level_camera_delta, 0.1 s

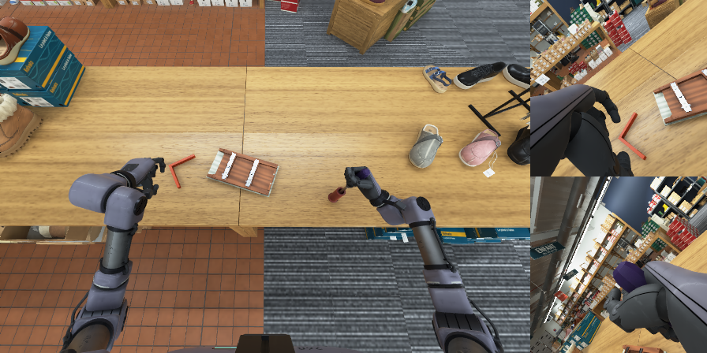R 256 606 240, -99 -6 9, 10 -11 99, 0, tips 35 64 102, 21 39 66, 5 38 66, -11 34 62, -26 31 59. L -351 602 224, 0 100 0, 0 0 -100, 26, tips 15 -18 108, 23 -74 110, 5 -43 74, -11 -40 66, -27 -38 60. Base. Head 0 69. Camera 1645, 0 93 36, 100 0 0

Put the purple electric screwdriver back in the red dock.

R501527501500500499500t500501499i497507493m504509492r503509492l501510488 L500500500500500500501t500500500i500500500m500500500r500500500l500500500 B500500500
